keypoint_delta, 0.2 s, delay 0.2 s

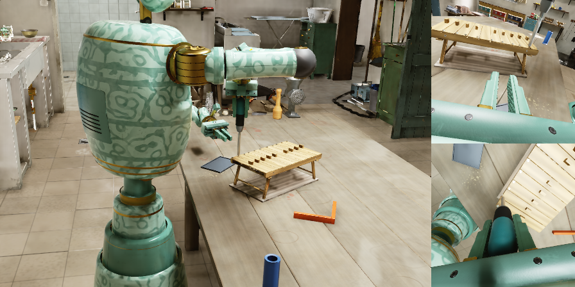R 100 469 1631, 0 100 0, 100 0 -5, 31. L 62 632 1831, 52 17 -83, -85 -1 -53, 15. Base. Camera 1507, 1 34 94, 100 -2 0

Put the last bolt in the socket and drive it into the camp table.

R500504500532500499470500502 L500500500
